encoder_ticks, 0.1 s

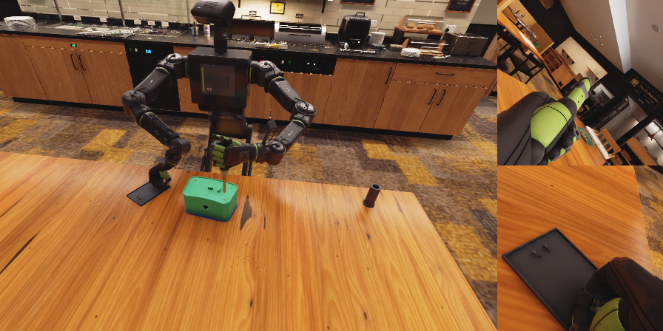R joints 76 19 -100 78 60 -100 166, 526 -156 -1, 20 7 -98, -14 -99 -10, 0, tips 18 39 107, 19 52 108, 7 43 71, -10 40 63, -21 40 57. L joints 72 39 -75 64 2 45 162, 616 90 311, -25 -96 8, -96 24 -14, 0, tips 65 -95 80, 22 -40 75, 5 -36 73, -11 -35 73, -29 -46 78. Torso joints 371. Base. Camera 1303 288 748, -80 -8 -59, -13 99 5
2908,2259,908,2933,2734,910,3933,0,18,39,107,19,52,108,7,43,71,-10,40,63,-21,40,57,2863,2487,1192,2778,2069,2558,3896,0,65,-95,80,22,-40,75,5,-36,73,-11,-35,73,-29,-46,78,371,0,0,2048

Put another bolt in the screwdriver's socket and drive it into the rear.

2934,2289,938,2963,2765,897,3888,0,18,41,106,19,50,107,7,43,71,-10,40,63,-21,40,57,2838,2483,1216,2829,2083,2538,3862,0,64,-96,80,22,-40,71,5,-38,68,-11,-36,69,-29,-46,76,371,0,0,2048
